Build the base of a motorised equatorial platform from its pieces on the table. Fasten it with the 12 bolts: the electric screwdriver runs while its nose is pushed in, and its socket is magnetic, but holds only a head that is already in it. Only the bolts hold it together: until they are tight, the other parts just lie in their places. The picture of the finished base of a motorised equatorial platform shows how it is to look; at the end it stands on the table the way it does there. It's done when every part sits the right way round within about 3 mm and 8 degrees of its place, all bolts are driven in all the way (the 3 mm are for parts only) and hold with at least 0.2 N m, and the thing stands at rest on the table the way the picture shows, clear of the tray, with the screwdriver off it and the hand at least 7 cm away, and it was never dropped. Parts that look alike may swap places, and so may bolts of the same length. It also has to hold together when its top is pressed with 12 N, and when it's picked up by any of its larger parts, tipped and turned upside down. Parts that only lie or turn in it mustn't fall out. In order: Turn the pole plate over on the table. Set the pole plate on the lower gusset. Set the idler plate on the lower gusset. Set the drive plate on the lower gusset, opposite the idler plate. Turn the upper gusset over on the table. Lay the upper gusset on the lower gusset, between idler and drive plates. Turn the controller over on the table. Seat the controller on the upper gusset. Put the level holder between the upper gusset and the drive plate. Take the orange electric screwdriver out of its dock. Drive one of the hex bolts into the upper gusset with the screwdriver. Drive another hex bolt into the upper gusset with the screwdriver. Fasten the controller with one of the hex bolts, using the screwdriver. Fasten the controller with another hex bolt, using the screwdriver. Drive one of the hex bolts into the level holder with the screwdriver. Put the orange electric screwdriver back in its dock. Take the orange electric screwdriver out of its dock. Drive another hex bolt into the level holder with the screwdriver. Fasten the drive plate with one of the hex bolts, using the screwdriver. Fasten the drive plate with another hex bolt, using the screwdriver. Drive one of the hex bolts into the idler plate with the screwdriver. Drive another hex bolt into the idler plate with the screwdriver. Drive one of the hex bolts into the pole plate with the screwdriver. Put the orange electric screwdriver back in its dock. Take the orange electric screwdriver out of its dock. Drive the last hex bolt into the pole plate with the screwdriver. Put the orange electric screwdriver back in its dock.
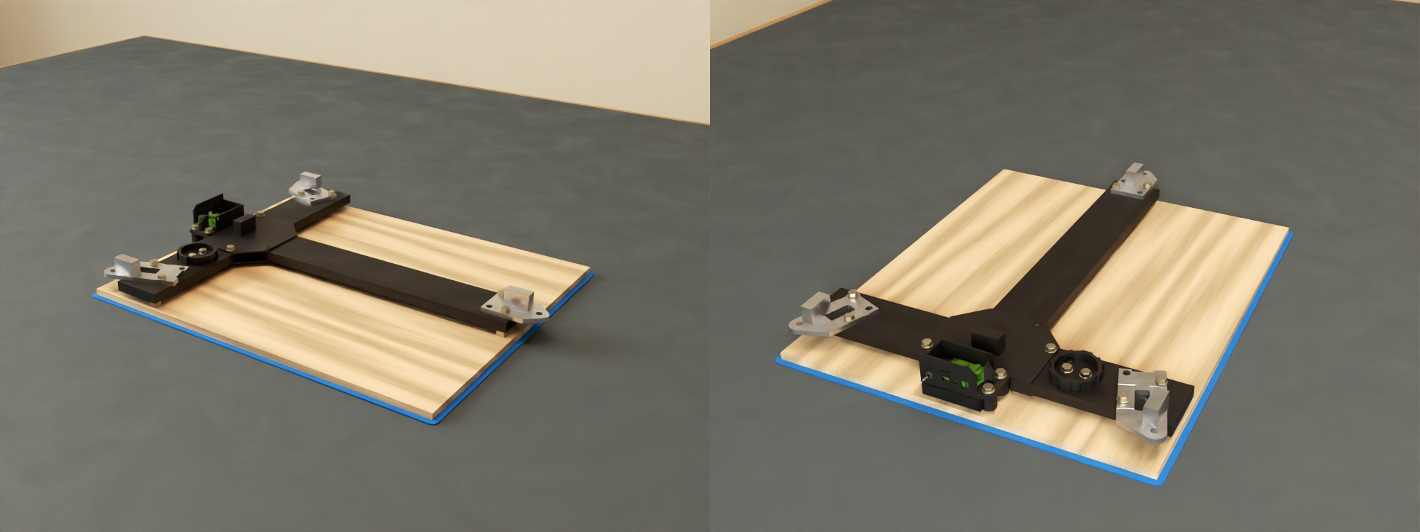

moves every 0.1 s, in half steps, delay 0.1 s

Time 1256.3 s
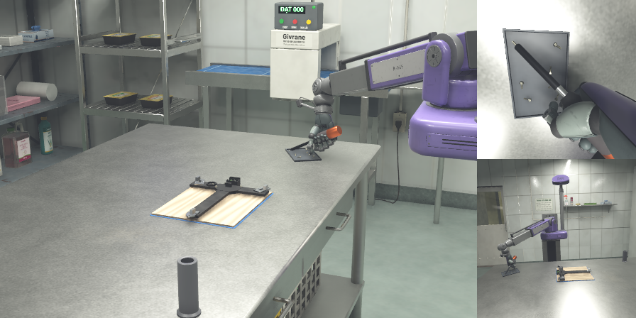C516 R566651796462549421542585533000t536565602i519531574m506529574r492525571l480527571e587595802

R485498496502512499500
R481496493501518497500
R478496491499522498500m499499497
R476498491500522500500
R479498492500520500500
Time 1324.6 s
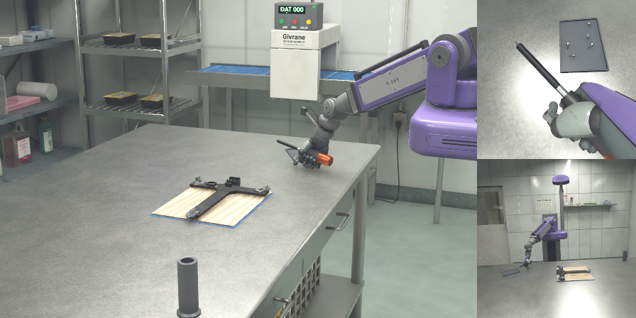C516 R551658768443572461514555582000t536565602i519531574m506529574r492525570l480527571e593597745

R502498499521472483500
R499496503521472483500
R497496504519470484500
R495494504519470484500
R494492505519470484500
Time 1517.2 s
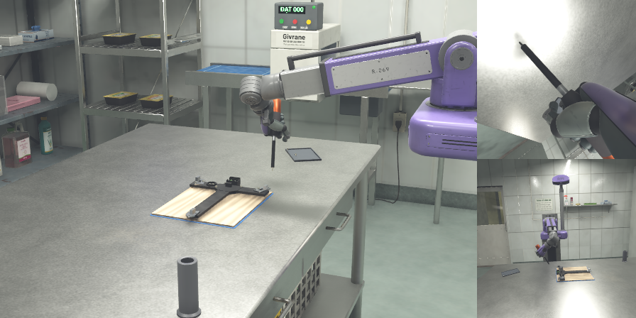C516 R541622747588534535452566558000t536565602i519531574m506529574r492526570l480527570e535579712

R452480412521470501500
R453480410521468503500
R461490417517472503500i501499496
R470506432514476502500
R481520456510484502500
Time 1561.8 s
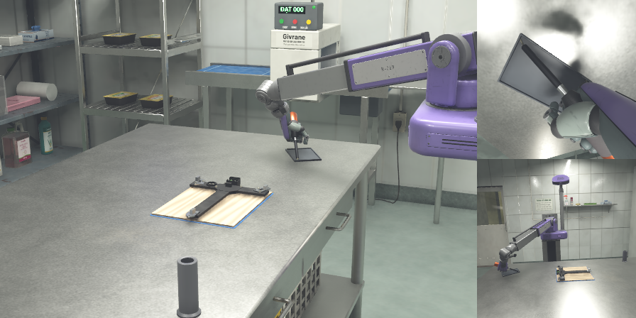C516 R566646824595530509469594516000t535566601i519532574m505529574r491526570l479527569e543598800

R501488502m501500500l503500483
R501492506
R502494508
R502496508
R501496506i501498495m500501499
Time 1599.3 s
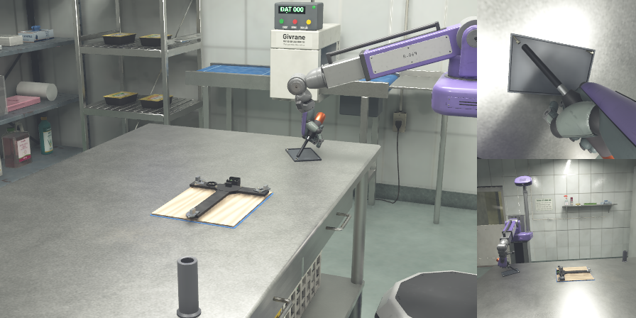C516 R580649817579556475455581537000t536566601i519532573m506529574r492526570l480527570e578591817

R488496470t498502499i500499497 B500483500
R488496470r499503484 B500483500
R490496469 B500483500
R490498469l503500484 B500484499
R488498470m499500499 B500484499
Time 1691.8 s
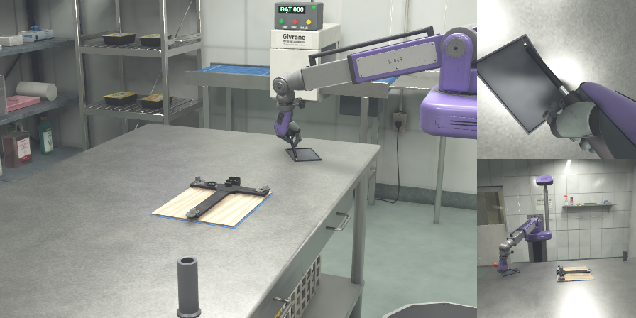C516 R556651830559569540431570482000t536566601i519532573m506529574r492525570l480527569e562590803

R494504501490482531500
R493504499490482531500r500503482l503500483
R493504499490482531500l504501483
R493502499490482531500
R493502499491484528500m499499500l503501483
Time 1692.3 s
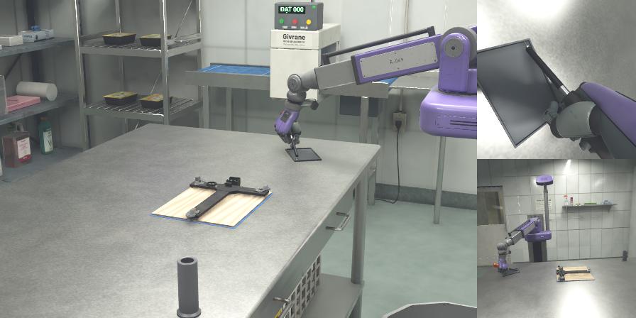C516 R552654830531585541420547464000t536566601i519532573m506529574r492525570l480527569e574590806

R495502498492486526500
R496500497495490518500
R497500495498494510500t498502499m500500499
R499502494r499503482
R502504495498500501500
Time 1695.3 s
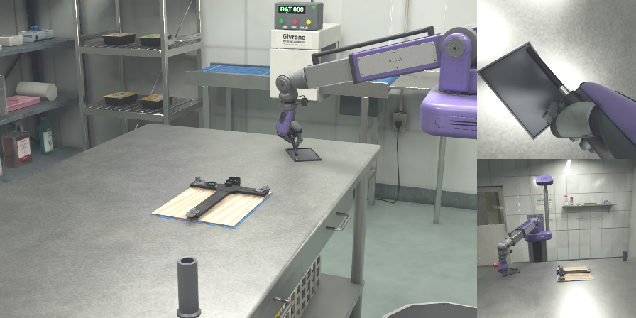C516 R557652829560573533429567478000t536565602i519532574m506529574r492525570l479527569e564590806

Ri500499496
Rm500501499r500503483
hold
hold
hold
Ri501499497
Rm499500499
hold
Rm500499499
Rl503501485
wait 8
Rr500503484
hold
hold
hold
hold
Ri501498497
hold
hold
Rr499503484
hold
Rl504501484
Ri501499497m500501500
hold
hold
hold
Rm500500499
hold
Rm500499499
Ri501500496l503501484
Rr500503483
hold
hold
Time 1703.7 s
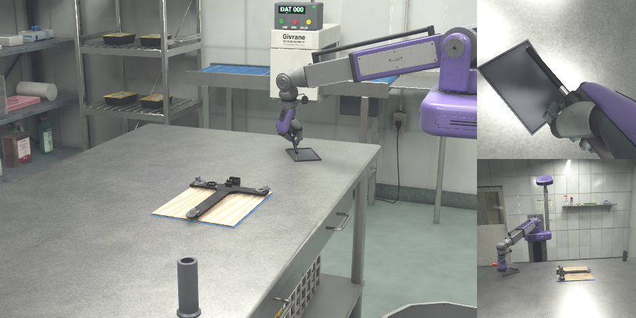C516 R557650830560573533429567478000t536565601i519532573m506529574r492526570l479527569e564589807

R506476508
hold
Ri501499497
hold
hold
R502496499
Rm499500500
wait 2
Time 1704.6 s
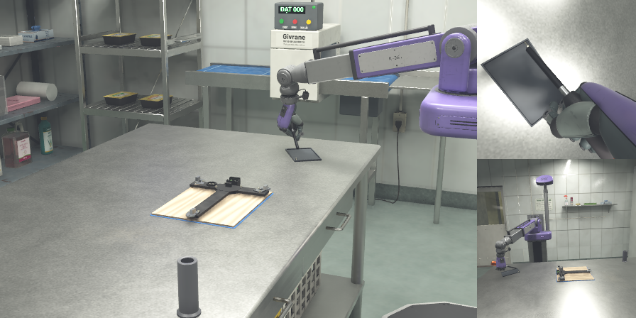C516 R558647832560573533429567478000t536565601i519531574m505529574r492526570l479527569e565585809

hold
hold
Rm501501500
hold
hold
Rm500500499
Rt499503499
hold
hold
hold
Rm500499499
hold
hold
hold
hold
Rt498503498
hold
Rm500500499
hold
hold
hold
hold
Rr499503483
Rt498502499
hold
Rl503500484
hold
hold
Rr500503483
Rt497502499
hold
hold
Rm500501499
hold
hold
hold
Rt498503499
Rm500500499
hold
Rm500499499
hold
hold
hold
hold
hold
hold
Rl504501483
hold
hold
hold
Rm499500499l503500484
Rt499503499
hold
hold
hold
Rt498503498m501500499
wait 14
Rm500501500
hold
hold
hold
Rt497502498m500500499
Ri500499497
Rm500499499
hold
hold
Rt498502500
hold
hold
Ri501499497
hold
hold
hold
Rt499502499
hold
hold
Rt498503498i501499497
hold
hold
hold
hold
hold
hold
hold
Rm499500499
hold
hold
Rm500500499
hold
Rt498502499
Rm501500499
hold
hold
Rt499503499
hold
hold
hold
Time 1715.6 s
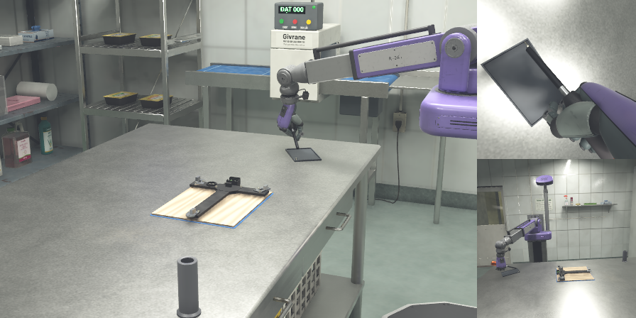C516 R558647832560573533429567478000t536566602i519531574m506529574r492526570l479527569e565585809

Ri501499497
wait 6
Rl504500484
hold
Rt498503499m499500499
hold
hold
hold
hold
Rl503500484
Rm501500500
hold
Rt497503498
hold
hold
hold
hold
R502492499
R502488499
R502480499
R502472499
R502470499m500500499
R502470499
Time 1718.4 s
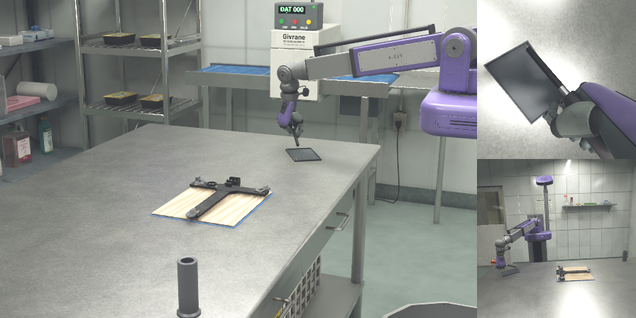C516 R558643832560573533429567478000t536566602i519531574m506529574r492526570l479527569e565582809

R502478499
R502488499
hold
Rt498502499
hold
Rm499500499
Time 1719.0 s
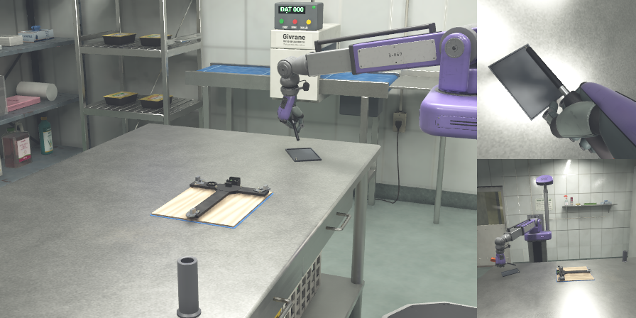C516 R558639832560573533429567478000t536565602i519531574m506529574r492526570l479527569e566579809

hold
Ri500500497 B500502500
B499509500
B497518500
B496527500
Ri501499497m501500499 B496534500
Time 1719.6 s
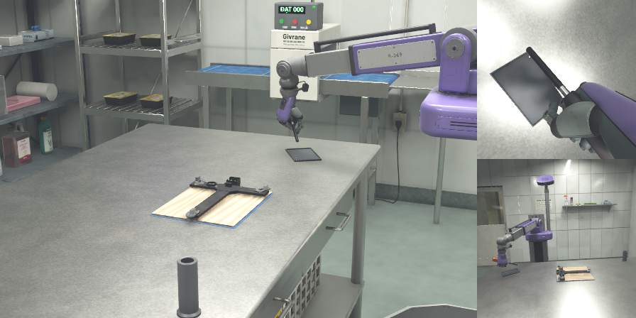C516 R557639827560573533429567478000t536565602i519532573m505529574r492526570l479527569e565579805

B495542500
B493549500
B492554500
B492559500
B491564500
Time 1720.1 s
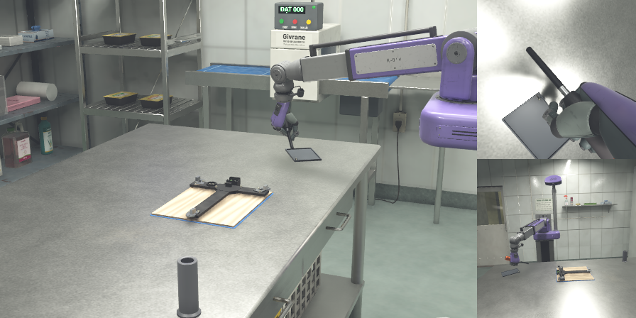C516 R550639801560573533429567478000t536565602i519532573m506529574r492526570l479527569e558579781

B491566500
B491567500
Rl504500484 B491568500
B491567500
B491565500
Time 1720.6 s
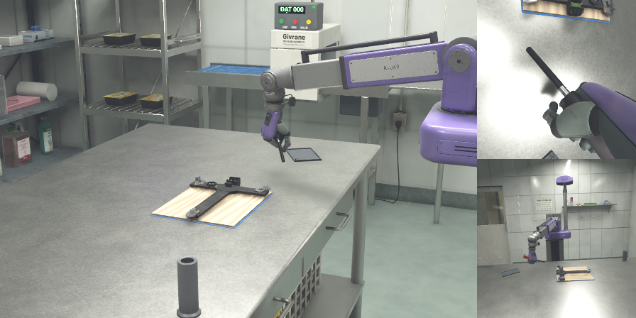C516 R540639765560573533429567478000t536565602i519532573m506529574r492526570l480527569e549579746

B491563500
B492558500
B493552500
B494546500
Ri501498497 B494540500
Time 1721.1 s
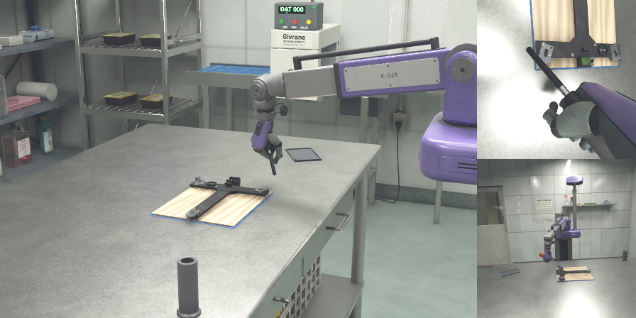C516 R532639734560573533429567478000t536565602i519532573m506529574r492526570l480527569e540579714

Rl503500484 B495532500
B497523500
Rt499502498m499500499 B498514500
hold
Ri501499497
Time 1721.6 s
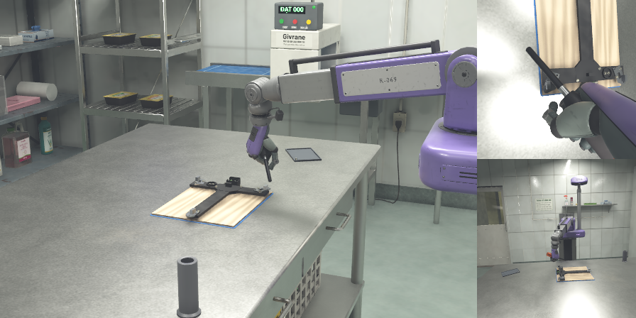C516 R529639721560573533429567478000t536565601i519531574m505529574r492526570l479527569e536579698

Rm500500499
hold
hold
hold
Rt499502500i501500497m501500499
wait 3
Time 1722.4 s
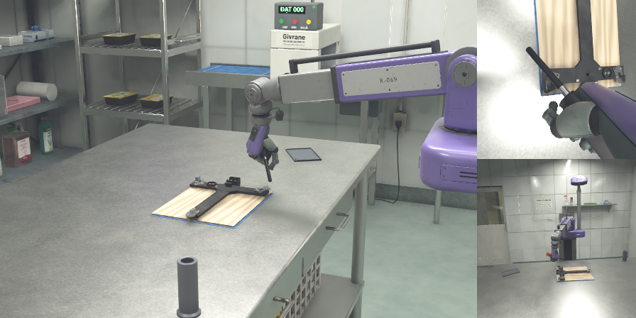C516 R529639721560573533429567478000t537565602i519532573m506529574r492526570l479527569e536579698

hold
Rt498503499
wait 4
Rm499500499
hold
hold
Rt497503498
R502490499
R501482497i500499497
R498476492l504500484
R492472484503498501500m501500499
R484468461508494503500
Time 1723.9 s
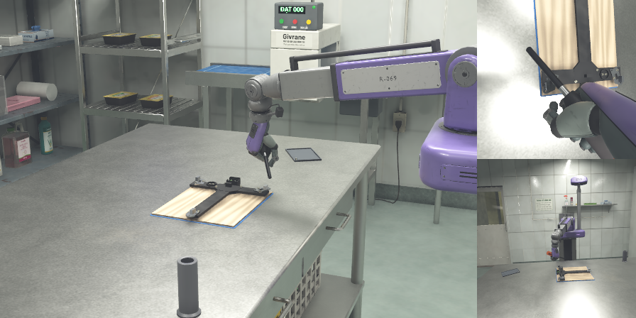C516 R528636720560573533429567478000t536566601i519532573m505529574r492526570l480527569e536577697

R474464437512490503500
R465462417515488504500t498502499
R460462406518488505500
R459464400518486505500
R460466397518486505500
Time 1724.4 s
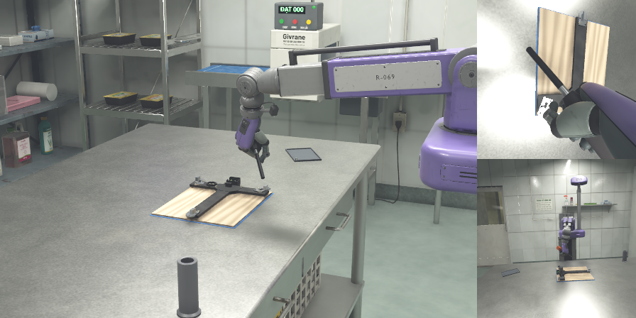C516 R519627701553569549430568481000t536566601i519532573m506529574r492526570l480527569e533570676

R460470397519486507500l503500484
R463472398517486507500
R464472397517486507500
R464470397517486507500
R464472397517486507500m499500500
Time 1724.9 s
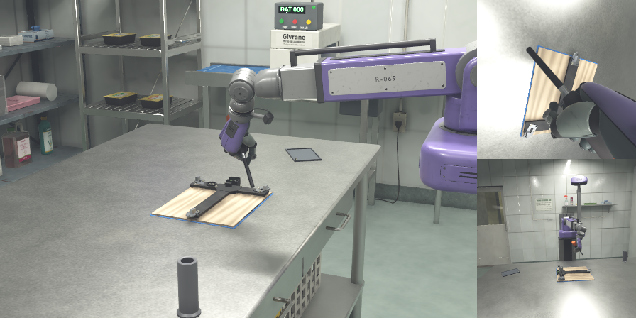C516 R508619674542561567429568483000t536565602i519532573m506529574r492526570l479527569e529566644

R466476401515486508500i501498498
R466476401515486508500
R466474401515486508500
R468474400515486508500t498502499i501499497
R470476399514486511500
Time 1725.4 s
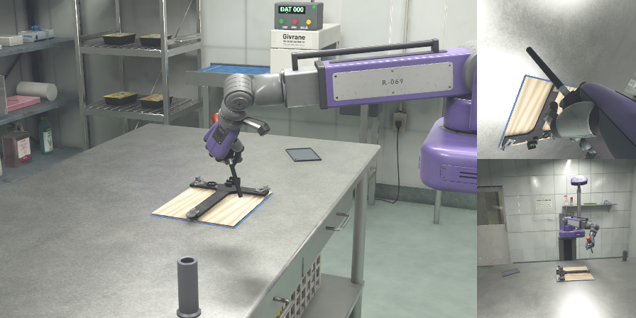C516 R498612647528552581426565484000t536565602i519531574m505529574r492526570l479527569e527564616

R471478397514486511500m501500499
R473478396514486511500
R470478395514486511500
R472476398514486511500
R472476398512486512500i501500497
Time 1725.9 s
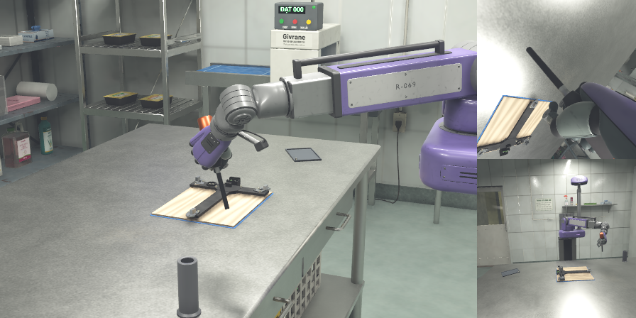C516 R489606619512541590422560484000t536565602i519531574m506529574r492526570l479527569e527564588

R473476397512486512500
R476476398512486512500
R478474398512486512500
R478476398513486514500
R477478396513486514500
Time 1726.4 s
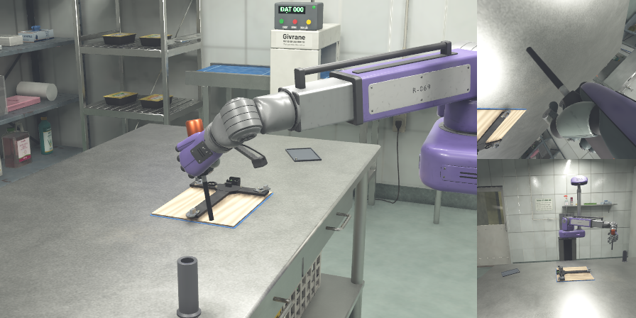C516 R481600591497529596418554481000t536565602i519532574m506529574r492526570l479527569e526565563

R479480395511486515500
R479482395511486515500
R480486397511486515500
R482490402510486513500m499500499
R487500426506490508500
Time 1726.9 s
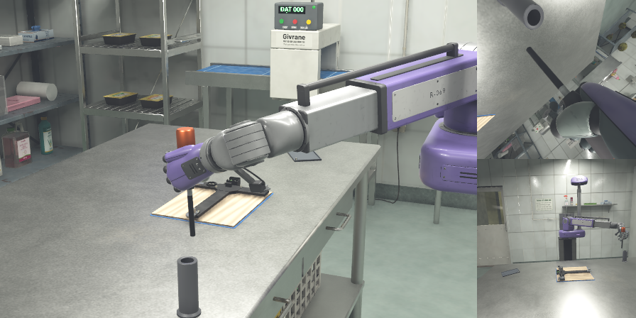C516 R474595562481516597414545476000t536565602i519532574m506529574r492526570l479527569e526568537

R490510456503496505500
R495510480
hold
R503498501497498499500
Rt499503498m501499499
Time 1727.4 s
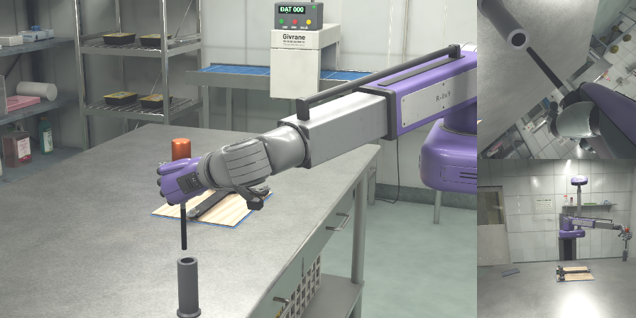C516 R472597553478512597413543475000t536565602i519532574m505529574r492526570l479527569e525572527

R502498504497500499500
hold
R501496502
hold
Rt498502499r499503483
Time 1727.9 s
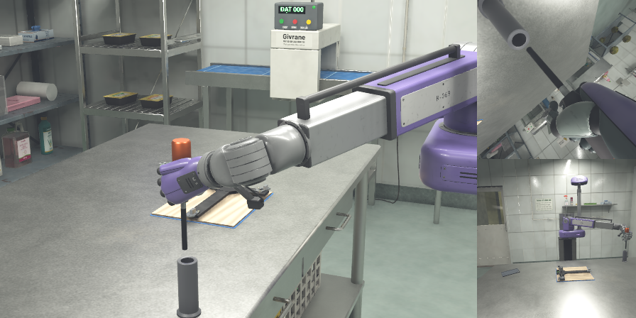C516 R472597553477513597414543474000t537566601i519532573m506528574r492526570l480527569e526572527

Rm500501500
Rl504501484
hold
hold
hold
hold
Rl503500484
Rt498502500m499500499
Ri501499497r500503483
Rl503500485
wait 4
Rt498503498m501499499
hold
hold
Rm500500499
hold
hold
hold
Ri500499498
hold
R503500501
R505510502
R505524502497500499500
R505540502t498502499m500501500r499503483
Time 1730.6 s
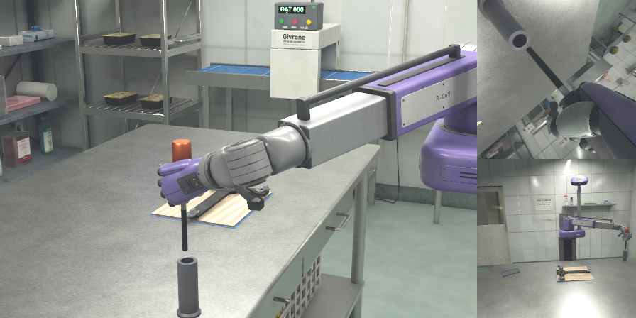C516 R472598553478513597414543474000t536565602i519531574m506528574r492526570l480527569e526573527

R505550502l504501485
R504558500
R504560500m500500499
R504560500
R503558501t497502499l503500485
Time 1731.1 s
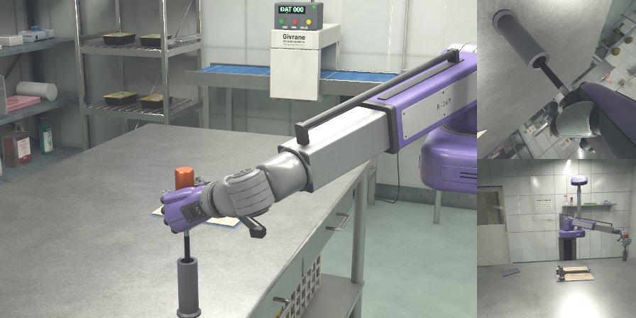C516 R473613553478513597414543474000t536565602i519531574m506529574r492526570l480527569e526585527

R503546501
R503534501l503500484
R501516502i501499497r500503483l503500485
Rt498502499
hold
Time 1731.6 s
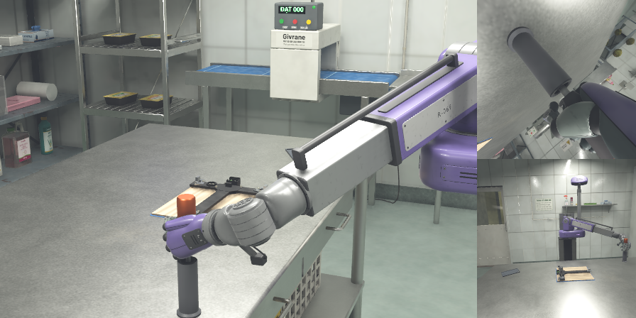C516 R473624553478513597414543474000t535565602i519531574m506529574r492525570l479527569e526595527

R503496501
hold
hold
Rm500499499
Rt499502499
Ri502499497
hold
hold
hold
Ri501499497m500500499
hold
hold
hold
Ri500499497m500501499l504501485
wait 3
R499502503l503500485
R495516504
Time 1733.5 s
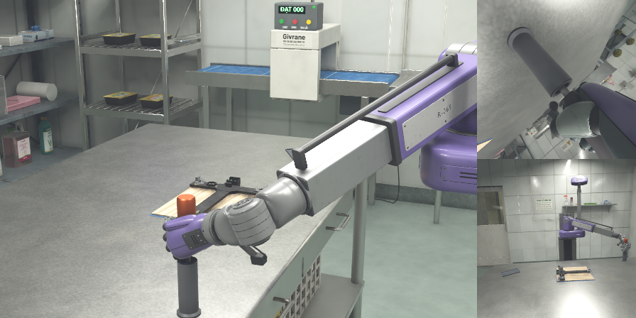C516 R474624553478513597414543474000t536565601i519531574m506529574r492526570l480527569e526595527

R495524504
R497520504
R499520503499500498500r499503483
Rm500499500
R499518503
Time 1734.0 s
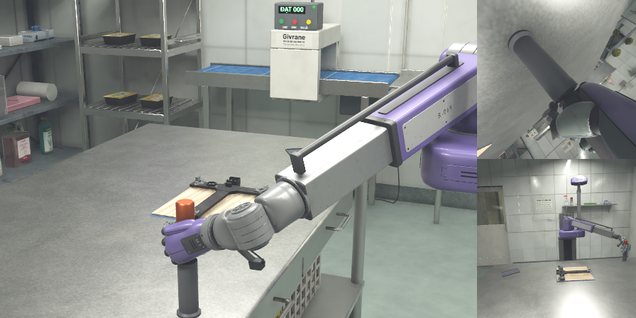C516 R473627553477515596413542473000t536565602i519530573m506529574r492526570l480527569e525597528

Ri501501498
hold
Rt498501500
Ri500501501r500500499l501501499
Rt499497503i500501507m500501502
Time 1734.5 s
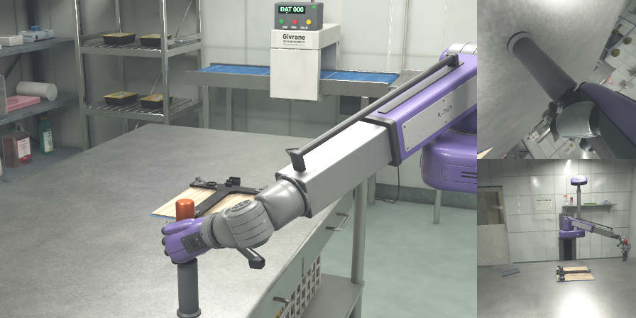C516 R473627554477518596413541472000t536564602i519530573m506528574r492525570l479527569e525597528

Rt497483513i501512531m500506518r500501507l501501500
Rt493458520i503544547m499534542r498517534l500505514
Rt486446517i505564541m499564544r496547548l494533533
Rt486454509i502562517m499560528r497569538l492563528
Rt491471501r498558515l493560513
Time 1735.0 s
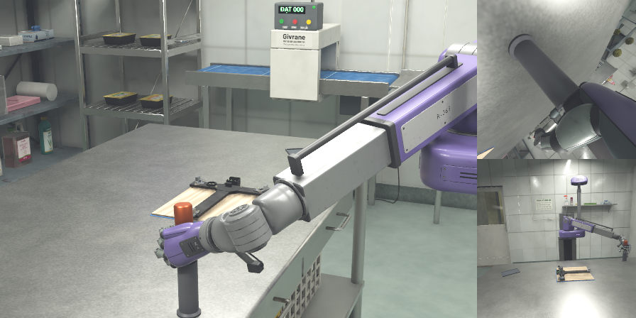C516 R472629553478517596414542473044t527517624i523579622m504574622r489555616l476546598e525598528

Rt493475496i498512498m500517500r499535499l497540495
Rt490480495i499505499m500511499r500515497l500516494
Rt493490497i500503499r500507498l501508496
Rt497501500r500503499
R504500505t501506501i500498500m500499499r500499499l500499500
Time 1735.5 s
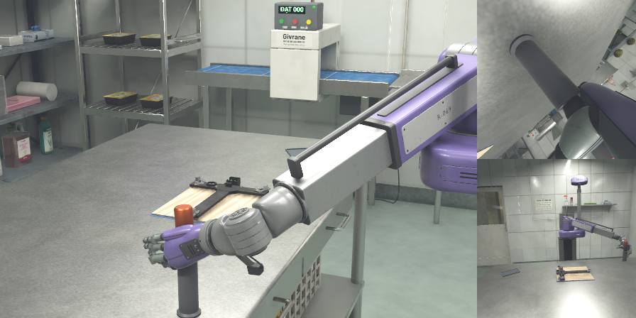C516 R472629553478515596414543474093t514486621i521603619m504604623r487605620l472601599e525599527

R505500497t501505501i500499500m500500499r500496500l500498501
R508500485t501516503i500494502m500497501
R512500465t501531501i499486503m500492501
R515498448t502539498i499481503m500489501
R518498430i499485502m500490500
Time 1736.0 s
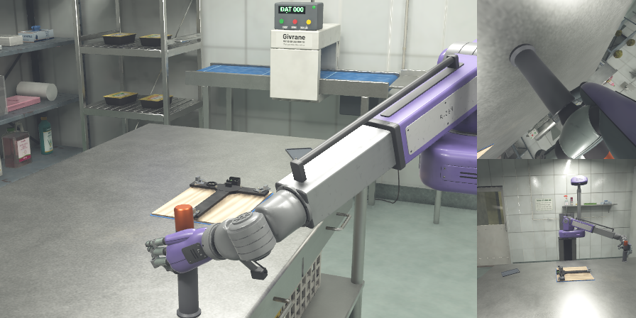C516 R474630548478514596414543474068t515512624i521592622m504598624r488601620l472599600e526599523

R520498415t499476499i501511498m500505499l500499501
R522498412t499465500i501517497
R522498416t498467497l501500500
R516498435t500487498l500501500
R511498457t500498500
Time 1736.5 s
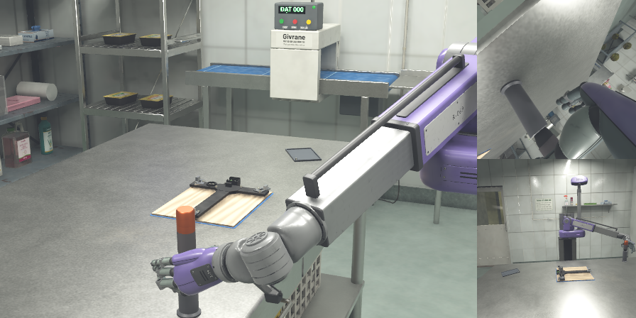C516 R479629526477514596414543474093t515492622i521600620m504601623r487601620l472599600e529600504

R506500480
Rt500503500
R501498502
hold
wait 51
R500498513498498505500
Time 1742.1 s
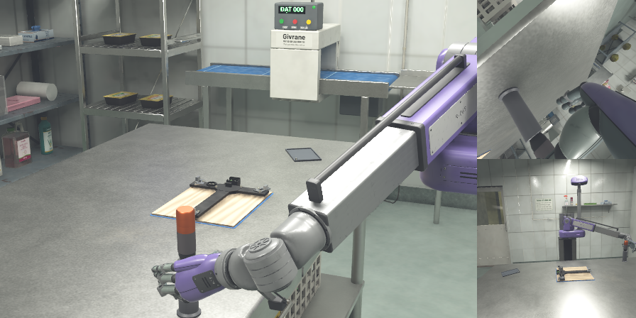C516 R480629522478514596414544474091t515494622i521600620m504601623r487601620l472599600e530600499

R499496529494496516500
R497496546491496522500
R494496556488494526500
R487498561491494522500
R484500563494496516500
